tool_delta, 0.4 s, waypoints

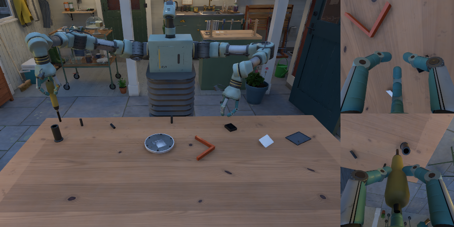R -594 490 1047, 0 100 0, -97 0 26, 22, tips 0 -20 145, 17 9 145, -16 8 145. L 286 644 1081, -28 94 -20, -35 9 93, 26, tips 0 21 146, 18 -10 147, -18 -10 146. Base. Camera 1545, -1 51 86, 100 1 0

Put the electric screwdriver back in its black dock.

R499496497500500500485t501529482i468478472m528484480 L497499500500500500501t500500500i500500500m500500500 B500491500
